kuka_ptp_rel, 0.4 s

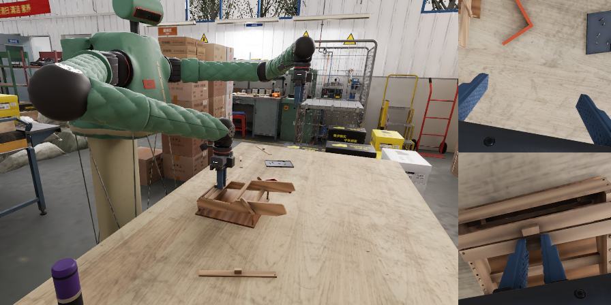R joints 84 55 -107 125 -106 74 -108, 595 -223 841, 0 0 -100, 0 100 0, 17. L joints 90 34 -78 97 91 -101 63, 805 99 1135, 0 0 -100, 0 100 0, 110. Torso joints 694. Camera 947 -1071 1248, -34 89 -29, 93 37 3

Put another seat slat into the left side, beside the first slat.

R: PTP_REL {A1 0.07, A2 0.03, A3 0.05, A4 0.07, A5 0.06, A6 0.07, A7 0.01}
R: GRIP(31.8)
